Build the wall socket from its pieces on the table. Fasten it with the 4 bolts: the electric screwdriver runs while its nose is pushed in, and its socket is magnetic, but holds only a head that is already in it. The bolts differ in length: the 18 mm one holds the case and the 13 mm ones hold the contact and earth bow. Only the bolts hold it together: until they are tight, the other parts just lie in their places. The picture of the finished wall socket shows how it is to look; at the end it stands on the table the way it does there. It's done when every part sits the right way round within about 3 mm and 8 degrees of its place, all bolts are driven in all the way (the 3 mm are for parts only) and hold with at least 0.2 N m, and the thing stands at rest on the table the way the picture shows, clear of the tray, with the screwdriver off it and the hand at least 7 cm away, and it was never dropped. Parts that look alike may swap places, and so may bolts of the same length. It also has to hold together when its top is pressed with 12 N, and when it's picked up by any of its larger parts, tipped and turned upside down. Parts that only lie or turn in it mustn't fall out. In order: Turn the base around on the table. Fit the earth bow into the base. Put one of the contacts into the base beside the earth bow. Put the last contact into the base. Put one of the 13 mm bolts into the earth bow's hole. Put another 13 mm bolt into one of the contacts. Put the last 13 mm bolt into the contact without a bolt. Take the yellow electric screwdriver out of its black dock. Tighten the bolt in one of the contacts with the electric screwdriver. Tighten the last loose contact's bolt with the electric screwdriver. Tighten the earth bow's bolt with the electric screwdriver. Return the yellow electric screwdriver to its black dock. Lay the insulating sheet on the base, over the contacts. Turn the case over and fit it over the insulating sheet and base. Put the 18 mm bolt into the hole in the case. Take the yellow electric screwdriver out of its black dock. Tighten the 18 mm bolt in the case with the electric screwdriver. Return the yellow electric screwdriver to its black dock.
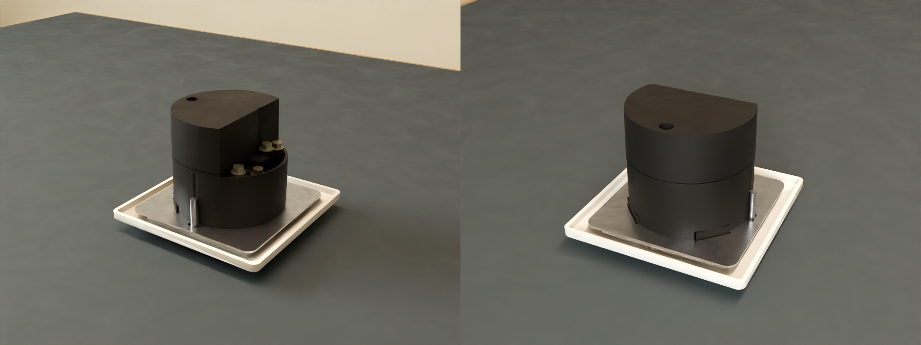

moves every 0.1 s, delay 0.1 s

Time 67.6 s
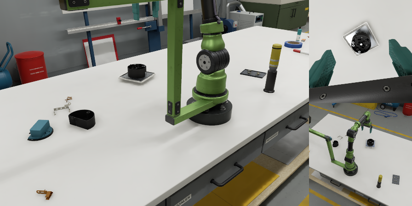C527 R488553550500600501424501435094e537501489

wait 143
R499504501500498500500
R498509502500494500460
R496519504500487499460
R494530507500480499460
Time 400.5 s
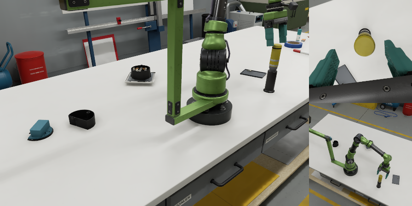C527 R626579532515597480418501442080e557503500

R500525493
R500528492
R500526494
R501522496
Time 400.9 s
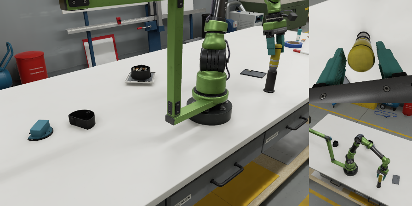C527 R626589529515597480418500442054e557504501

R501519497e501504510
R501514498
R500509499
R501505499
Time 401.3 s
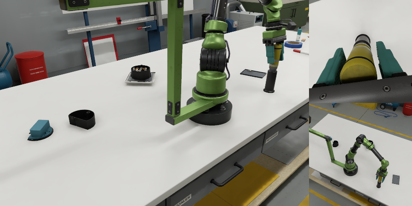C527 R626597528515597480418501442054e558505505

R500502500
hold
hold
R500500500
hold
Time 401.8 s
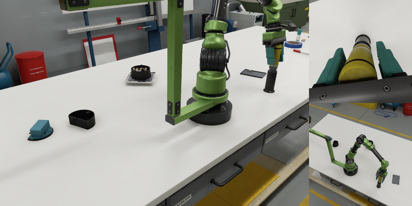C527 R626598528515597480418501442054e558505505

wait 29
R500500500500500500460
R500500500500500500460
R500500500500500500460
hold
R500500500500500500460
R500500500500500500490
R500500500500500500490
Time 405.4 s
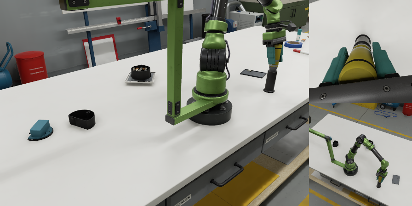C527 R626598528515597480418501442042e558505505

R500497500500500500490
R500494500
R500485500
R501476501
R501470500
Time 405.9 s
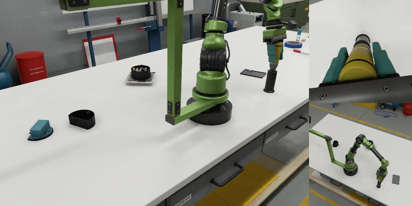C527 R626594528515597480418501442042e558505504

R500468499
R500466500
R500465501
R497469505
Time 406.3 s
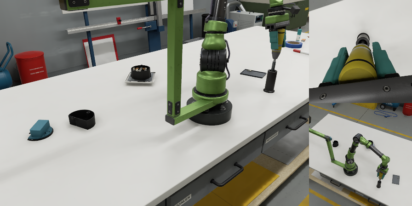C527 R626579528515597480418501442042e556502498

R494475511
R488483520
R481490528
R475496533
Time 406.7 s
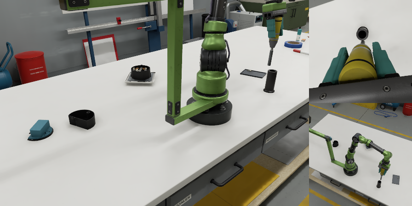C527 R622570534515597480418501442042e555502497

R471500535
R468501535
R465502535
R464501533
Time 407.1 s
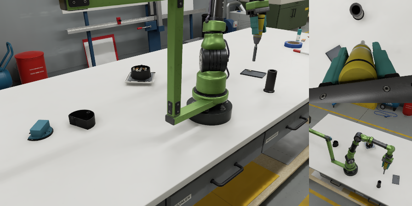C527 R609570549515597480418501442042e552503501

R462501530
R460501528
R458501527500501500500
R457501525
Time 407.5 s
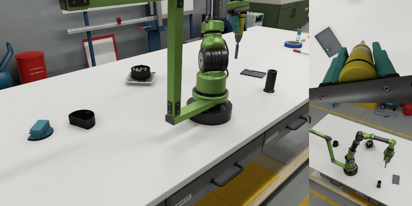C527 R592571562515597480418501442042e548504505

R456502522e485504509
R455501519
R453500517
R451500515
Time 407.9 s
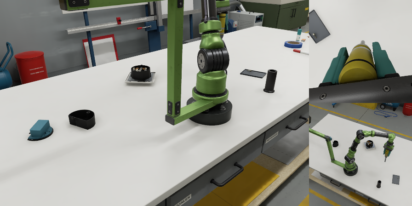C527 R572572571515597480418501443042e542506509

R451501512
R451501509
R450501506
R451501503
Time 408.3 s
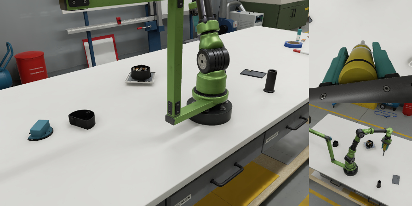C527 R551573576515597480418501443042e536508511

R453501501
R453501499
R452501496
R452502493
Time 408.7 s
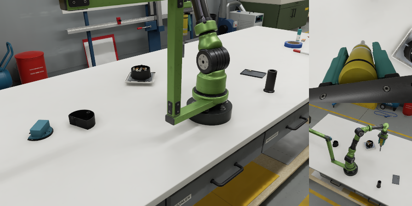C527 R530574576515597480418501443042e530509511

R454502491
R455501488500501501500
R454501485
R454501483
